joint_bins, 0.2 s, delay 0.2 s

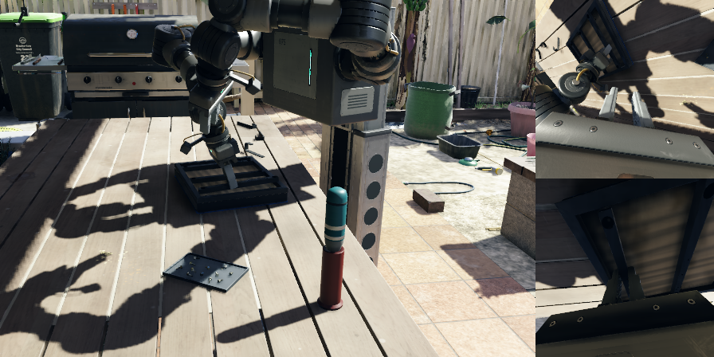R joints 93 -10 -105 88 -69 20 21, 382 78 58, -30 5 -95, -20 -98 2, 13. L joints 114 43 -103 96 -69 42 99, 516 223 268, -15 -50 -85, 77 48 -42, 26. Torso joints 660. Base. Camera 1001 1228 543, -51 -79 -34, -85 53 2

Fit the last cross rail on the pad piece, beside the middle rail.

128 128 128 127 128 128 127 0 128 128 128 128 128 128 128 59 128 128 128 128
